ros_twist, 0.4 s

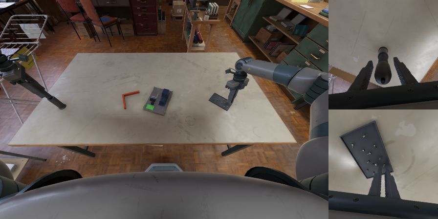R 602 -478 29, -26 -9 -96, 34 -94 0, 10. L 582 732 160, 0 0 -100, -82 -57 0, 61. Base. Head -1 56. Camera 126 0 652, 55 -1 -84, -1 -100 0

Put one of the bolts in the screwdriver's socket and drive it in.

right_twist: {linear: {x: 0.000, y: 0.000, z: 0.000}, angular: {x: 0.00, y: 0.00, z: 0.00}}
right_gripper: {position: 0.010}
left_twist: {linear: {x: 0.000, y: 0.001, z: -0.002}, angular: {x: 0.01, y: 0.00, z: -0.01}}
left_gripper: {position: 0.027}
cmd_vel: {linear: {x: 0.000, y: 0.000}, angular: {z: 0.000}}
head: {pan: 0.00, tilt: 0.00}
